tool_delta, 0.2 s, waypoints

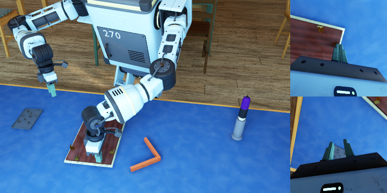R -447 756 1085, 1 100 0, 58 -1 -81, 31. L -185 840 742, 0 100 0, -14 0 -99, 0. Base. Camera 878, 0 59 81, 100 0 0

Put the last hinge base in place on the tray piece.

R499500500500500501500 L499500501500500500500 B500500500
